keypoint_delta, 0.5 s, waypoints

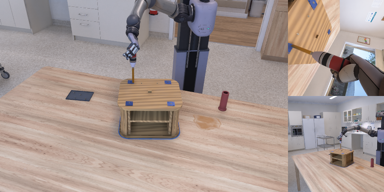R -79 561 1174, -57 65 -51, 67 0 -75, 0, tips 15 43 99, 17 47 106, 4 36 100, -11 40 102. Base. Camera 912, 0 56 83, 100 -1 0

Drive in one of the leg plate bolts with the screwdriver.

R499505500499500499499500499t508523485i499470483m500500500r500500500 B500500500
